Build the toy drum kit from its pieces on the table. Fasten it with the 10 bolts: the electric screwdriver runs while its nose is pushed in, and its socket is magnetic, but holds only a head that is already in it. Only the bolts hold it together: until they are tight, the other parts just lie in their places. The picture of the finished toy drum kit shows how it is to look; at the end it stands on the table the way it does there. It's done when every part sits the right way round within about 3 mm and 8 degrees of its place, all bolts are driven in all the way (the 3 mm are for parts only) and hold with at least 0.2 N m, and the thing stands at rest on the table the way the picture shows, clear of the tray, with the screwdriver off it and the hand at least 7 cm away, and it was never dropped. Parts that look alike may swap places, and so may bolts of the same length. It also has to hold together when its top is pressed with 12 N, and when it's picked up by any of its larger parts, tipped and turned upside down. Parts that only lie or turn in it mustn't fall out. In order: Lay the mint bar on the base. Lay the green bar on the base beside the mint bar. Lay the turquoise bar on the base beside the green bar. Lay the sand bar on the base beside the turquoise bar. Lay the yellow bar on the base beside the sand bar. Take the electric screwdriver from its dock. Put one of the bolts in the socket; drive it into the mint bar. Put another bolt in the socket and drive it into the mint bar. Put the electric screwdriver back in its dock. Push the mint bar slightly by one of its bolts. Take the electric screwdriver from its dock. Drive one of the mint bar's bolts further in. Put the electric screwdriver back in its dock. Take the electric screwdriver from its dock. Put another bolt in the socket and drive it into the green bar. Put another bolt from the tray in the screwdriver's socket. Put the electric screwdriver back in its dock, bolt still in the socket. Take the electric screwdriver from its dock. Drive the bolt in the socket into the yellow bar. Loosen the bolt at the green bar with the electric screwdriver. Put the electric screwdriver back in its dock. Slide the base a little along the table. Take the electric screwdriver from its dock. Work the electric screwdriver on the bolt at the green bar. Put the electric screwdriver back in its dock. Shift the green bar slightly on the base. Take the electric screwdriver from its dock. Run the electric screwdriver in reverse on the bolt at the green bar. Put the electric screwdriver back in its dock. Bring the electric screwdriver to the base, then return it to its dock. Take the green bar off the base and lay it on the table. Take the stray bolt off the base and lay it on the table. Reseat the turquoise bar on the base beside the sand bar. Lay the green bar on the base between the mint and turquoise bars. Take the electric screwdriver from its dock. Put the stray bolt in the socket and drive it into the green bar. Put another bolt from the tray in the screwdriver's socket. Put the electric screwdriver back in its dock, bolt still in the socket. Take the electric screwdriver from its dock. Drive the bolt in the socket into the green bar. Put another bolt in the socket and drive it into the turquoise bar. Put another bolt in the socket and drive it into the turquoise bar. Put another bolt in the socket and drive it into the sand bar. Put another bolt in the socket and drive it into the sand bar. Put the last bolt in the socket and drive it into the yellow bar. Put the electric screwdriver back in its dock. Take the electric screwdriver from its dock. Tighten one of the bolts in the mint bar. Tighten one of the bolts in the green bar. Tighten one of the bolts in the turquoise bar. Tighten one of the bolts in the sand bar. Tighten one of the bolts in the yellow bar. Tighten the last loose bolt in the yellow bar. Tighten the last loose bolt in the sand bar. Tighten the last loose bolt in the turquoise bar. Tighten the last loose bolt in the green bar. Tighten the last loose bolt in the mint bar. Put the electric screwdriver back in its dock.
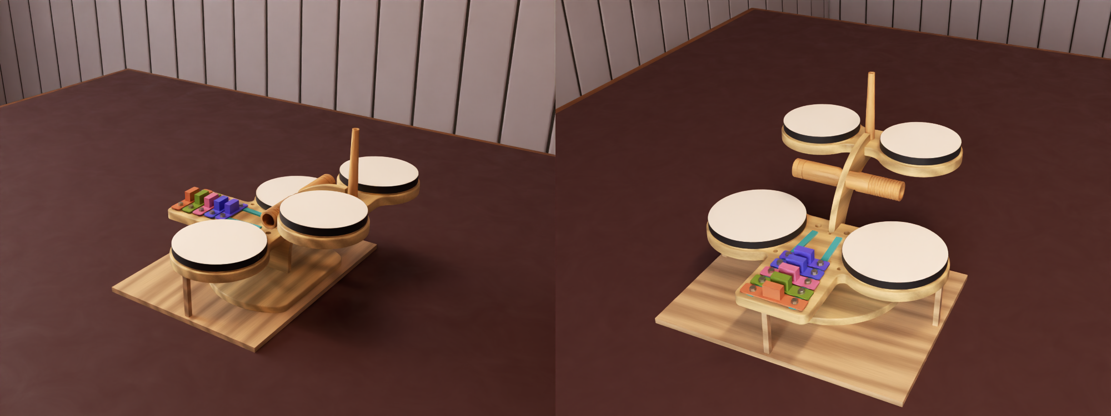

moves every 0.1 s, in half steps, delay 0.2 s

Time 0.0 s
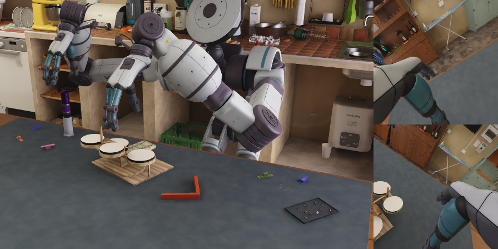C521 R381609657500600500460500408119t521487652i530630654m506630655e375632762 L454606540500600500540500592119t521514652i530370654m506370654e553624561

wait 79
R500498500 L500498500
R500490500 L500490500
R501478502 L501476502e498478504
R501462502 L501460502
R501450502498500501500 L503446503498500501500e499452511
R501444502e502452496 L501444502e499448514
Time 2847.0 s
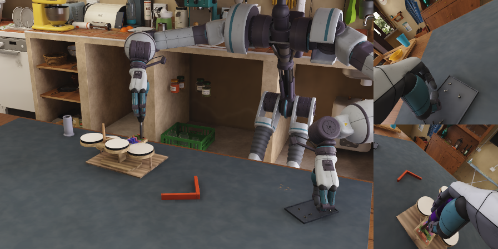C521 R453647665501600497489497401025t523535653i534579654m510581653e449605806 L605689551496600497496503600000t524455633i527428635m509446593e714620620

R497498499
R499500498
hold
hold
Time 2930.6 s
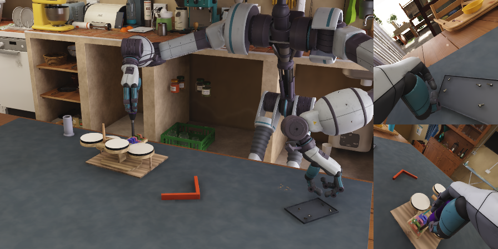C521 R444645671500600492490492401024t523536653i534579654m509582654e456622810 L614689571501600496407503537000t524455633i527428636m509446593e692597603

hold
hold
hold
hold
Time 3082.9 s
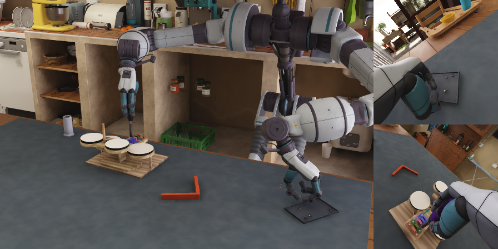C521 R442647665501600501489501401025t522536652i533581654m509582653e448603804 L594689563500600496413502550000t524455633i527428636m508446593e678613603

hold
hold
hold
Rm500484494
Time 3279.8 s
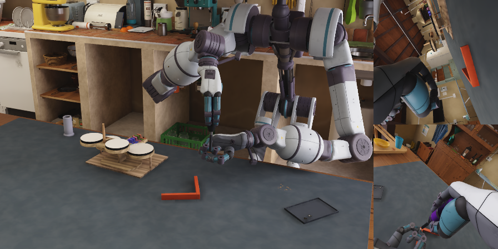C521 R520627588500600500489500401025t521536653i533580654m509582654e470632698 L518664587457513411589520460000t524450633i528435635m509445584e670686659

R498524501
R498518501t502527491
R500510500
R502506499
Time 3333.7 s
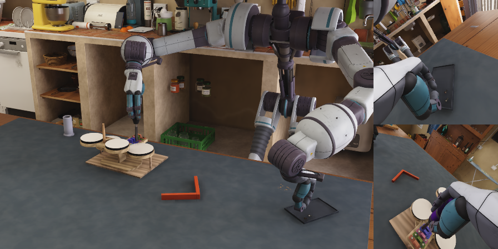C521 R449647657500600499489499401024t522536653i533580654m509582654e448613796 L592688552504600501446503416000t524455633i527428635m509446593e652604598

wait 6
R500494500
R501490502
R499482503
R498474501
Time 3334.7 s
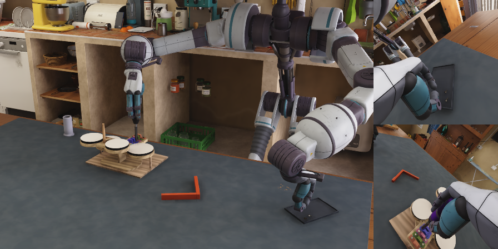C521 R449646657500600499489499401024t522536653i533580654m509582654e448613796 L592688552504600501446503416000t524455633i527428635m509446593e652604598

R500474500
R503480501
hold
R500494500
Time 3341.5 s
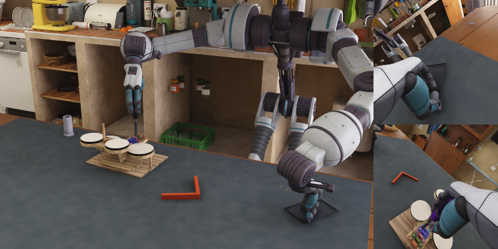C521 R449641658500600499489499401024t522536653i533580654m509582654e447612795 L597695548504600500449502414000t524454633i527430635m509446593e653606598

Lt500500499i500501500
Lt500499499i500501499m500500498
Li500501499m500500496
hold
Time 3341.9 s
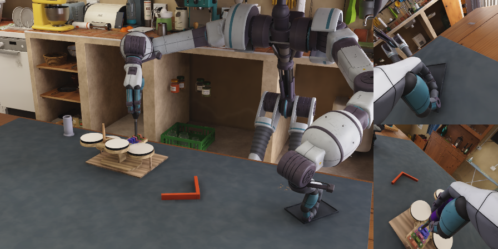C521 R449641658500600499489499401024t522536653i533580654m509582654e447612795 L597695548504600500449502414000t524451633i528433635m509446593e653607598

Lm500500497
Lm500500498
hold
Li500501500m500500499
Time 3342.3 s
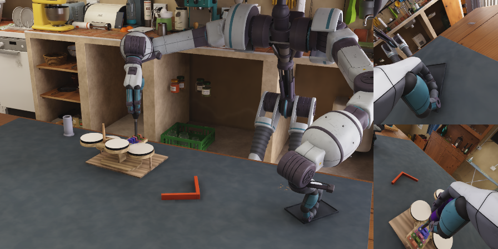C521 R449641658500600499489499401024t522536653i533580654m509582654e447612795 L597695548504600500449502414000t524451633i528434635m509446588e653607598

hold
hold
hold
hold
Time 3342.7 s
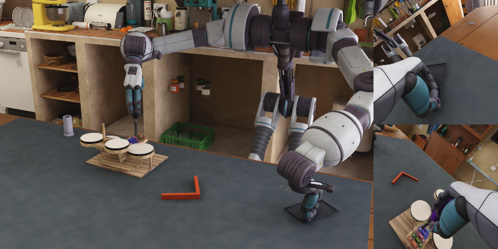C521 R449641658500600499489499401024t522536653i533580654m509582654e447612795 L597695548504600500449502414000t524451633i528434635m509445587e653607598

Li500501500
L500500500t500499500m500500499
L500498500m500500498
L502492499m500500498
L502488499t500498499i500502499
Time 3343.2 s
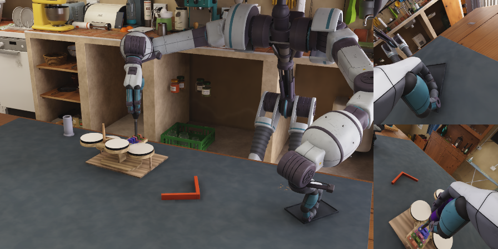C521 R449641658500600499489499401024t522536653i533580654m509582654e447612795 L597695548504600500449502414000t524450633i528434635m509445587e653606598

L502488499m500500499
L500492500
hold
L500498500
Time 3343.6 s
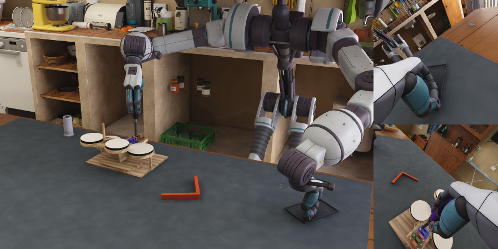C521 R449641658500600499489499401024t522536653i533580654m509582654e447612795 L597693548504600500449502414000t524450633i528434635m509445585e654606598

hold
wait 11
L500500500500498500500
L500500500500494500500
L501500502500492500500
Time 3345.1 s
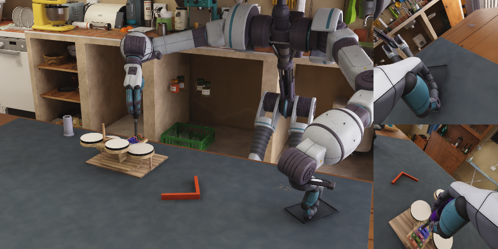C521 R449641658500600499489499401024t522536653i533580654m509582654e447612795 L597693548504600500450502414000t524450633i528434635m509445585e653605598

L501498502500488500500
L501496502500486500500
L500496500500482500500
L500496500501478502500
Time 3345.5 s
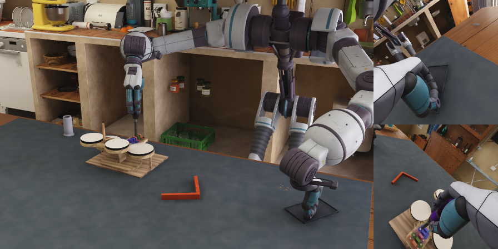C521 R449641658500600499489499401024t522536653i533580654m509582654e447612795 L598692548504600501458502409000t524450633i528434635m509445585e654606598

L500496500499476503500e510498501
L502496499499474503500
L502494499499470503500
L503498501501466502500
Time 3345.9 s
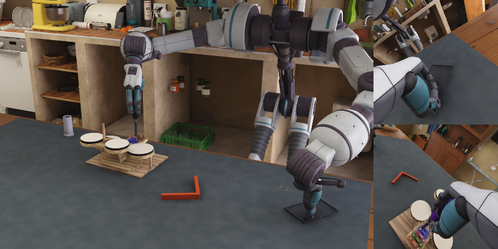C521 R449641658500600499489499401024t522536653i533580654m509582654e447611795 L597691548503600501473501404000t524450633i528434635m509445585e656606598

L500496500498464501500
L498496501499462503500
L499494503499462503500e536498501
L501492502499462503500
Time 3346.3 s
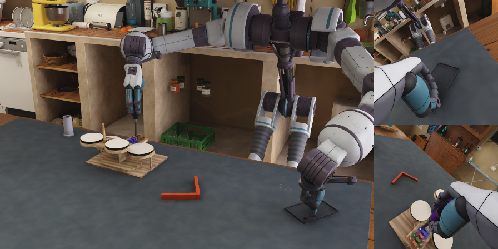C521 R449642658501600499489499401024t522536653i533580654m509582654e447612795 L597691548502600501498501400000t524450633i528434635m509445585e662608599

L497490502499464506500
L493488504498466508500
L486486508496468512500
L481484514495470515500
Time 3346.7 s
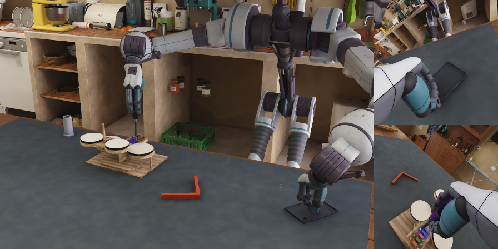C521 R449641658501600499489499401024t522536653i533580654m509582654e447612795 L596689549499600500524500403000t524450633i528434635m509445585e670607600

L475480516494470518500
L469476519494472518500e560494512
L464472522492474521500
L462472526491476524500
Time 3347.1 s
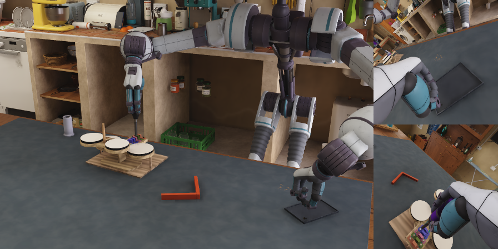C521 R449641658501600499489499401024t522536653i533580654m509582654e447612795 L591685552490599495545500411000t524450633i528434635m509445585e682607602

R507494496 L456468527489478528500
R518490487 L449464532486478530500
R530482469 L441464534484480531500e556502522
R543474455 L439466535482482532500
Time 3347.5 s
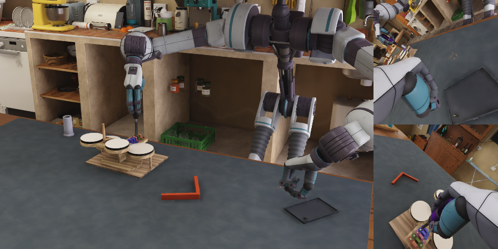C521 R451640656501600499489499401024t522536653i533580654m509582654e447613793 L579677558473595482561502421000t524450633i528434635m509445585e694608606

R556470442 L437470532481482530500
R566470436 L441472530481482530500
R570470435500498500500 L440474532480482532500e528508515
R569470436 L441478534479482530500
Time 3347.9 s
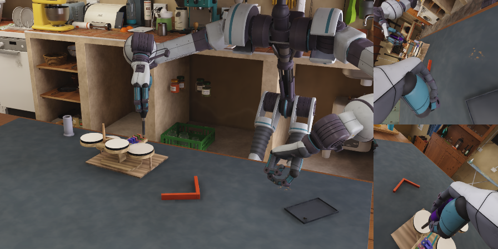C521 R461636646501600499489499401024t522536653i533580654m509582654e446623777 L567672563460586468569505428000t524450633i528435635m509445585e702609609

R567468437 L438478536477484528500t501499500
R565466438 L436482537476484526500
R558470445 L443488533480486524500e495488496
R547476454497500499500 L455492530482488521500
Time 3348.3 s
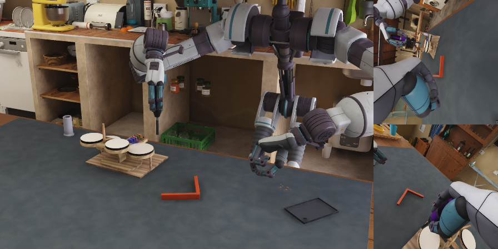C521 R475629632501600500489500401024t522536653i533580654m509582654e448629755 L554667568451571450577509437000t524450633i528435635m509445585e704610611

R540480461 L462492526484490517500e493524504
R539482464 L462498530483492515500
R541476460 L459498525483490515500
R545476458 L457496522482488516500e481610533
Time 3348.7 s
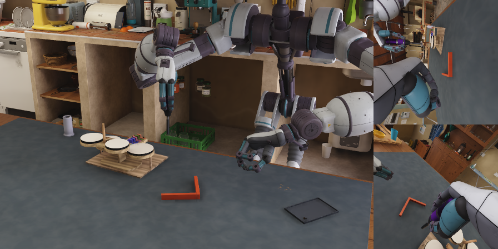C521 R484625623501600499489499401024t522536653i533580654m509582654e451630741 L545665574448559439581511442000t525450633i528435635m509445585e703614611

R547476454 L454500521480488517500e474618542
R553476446 L451500528478486518500e466628552
R560474437 L451500531477484519500e457638564
R567478433 L453502531477484519500
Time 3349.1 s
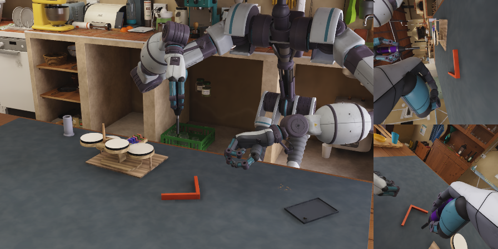C521 R494621613501600499489499401024t522536653i533580654m509582654e455630726 L535664578447545428584514447000t525450633i528435635m509445585e697637619

R569480433 L458504526477484519500
R571490432 L461504524479484515500
R569502436 L464504522481486514500
R559514447 L468502520483490511500
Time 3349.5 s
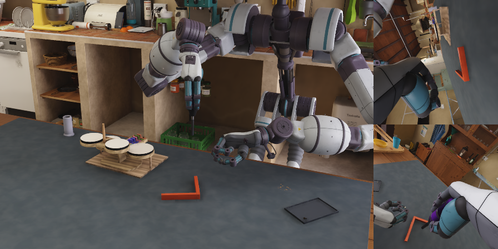C521 R508617599501600499489499401024t522536653i533580654m509582654e463629707 L526664583451528417587518454000t525450633i528435635m509445585e686663634

R544522461497500499500 L471504518486490508500
R531528474 L475500513488492507500
R518528484 L481502512490494506500
R514522492 L488500507493496504500
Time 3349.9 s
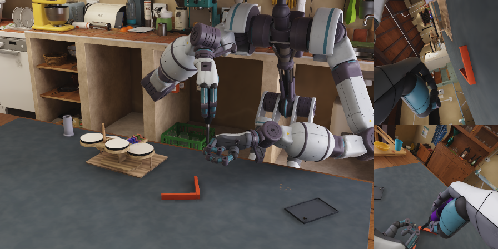C521 R518622590501600499489499401024t522536653i533580654m509582654e469631698 L521664586455517412589520458000t525450633i528435635m509445585e677677647

R508514495 L493502504
L497500502498498501500
hold
hold
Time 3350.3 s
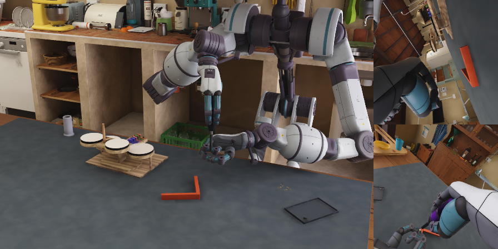C521 R520626588501600498489498401024t522536653i533580654m509582654e471633698 L519664587457514411589520460000t525450633i528435635m509445585e674681652

hold
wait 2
Lt499499499
hold
hold
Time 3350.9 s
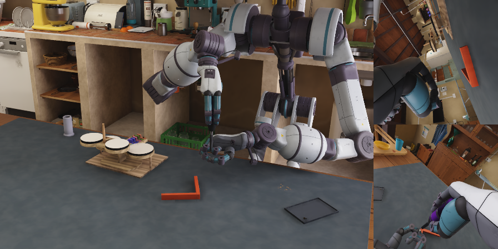C521 R520626588501600498489498401024t522536653i533580654m509582654e470633698 L519664587457513411589520460000t525450633i528435635m509445585e673681652

hold
hold
hold
hold
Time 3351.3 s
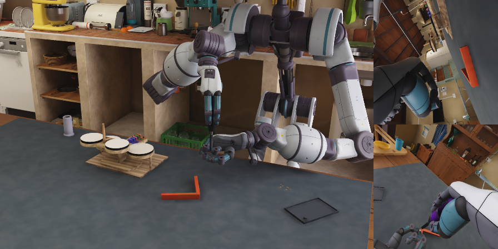C521 R520626588501600498489498401024t522536653i533580654m509582654e470633698 L519664587457513411589520460000t524450633i528435635m509445585e673681652

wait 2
R500502500
R501510502
R501518502
R499526503
R498526501
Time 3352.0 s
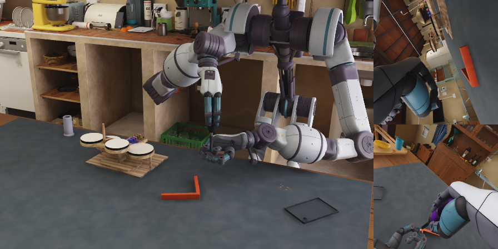C521 R520628589501600498489498401024t522536653i533580654m509582654e471634699 L519664587457513411589520460000t524450633i528435635m509445585e674681652

R498518501
R500510500e497500507 L500498500
R500508500
R500506500
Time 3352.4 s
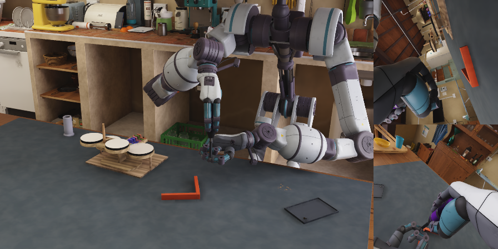C521 R520633589501600498489498401024t522536653i533580654m509582654e470636701 L519664587457513411589520460000t524450633i528435635m509445585e673681652

Lt501498499
Rt501527490
R500500500
hold
Rt501528490i498489497
